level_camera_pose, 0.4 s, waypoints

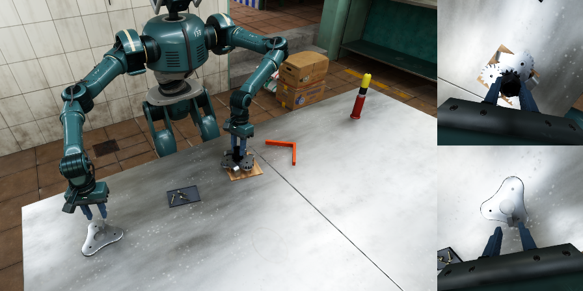R -408 733 593, 0 100 0, -99 0 -12, 34. L 55 722 889, -4 99 -16, -66 9 74, 35. Base. Camera 806, -2 62 79, 100 3 0
R398683398500600500401500488034 L514681472496599484434509574035 B500500500

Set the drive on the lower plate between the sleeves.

R398683398500600500401500487034 L514681473496599484434510574000
